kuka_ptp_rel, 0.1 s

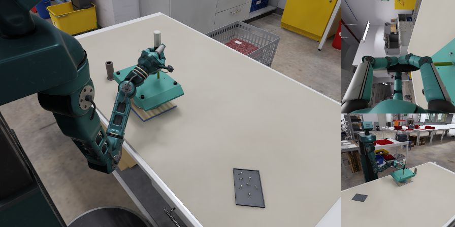R joints -34 6 124 -73 -23 -86, 541 251 273, 86 51 -6, -30 41 -86, 16, tips 0 -8 143, 8 4 144, -28 16 153. Torso joints 546. Base. Camera -33 -556 813, 46 59 -67, 79 -61 1

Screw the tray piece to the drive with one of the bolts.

PTP_REL {A1 -0.01, A2 -0.12, A3 -0.13, A4 -0.59, A5 0.07, A6 0.64}
GRIP(1.3)
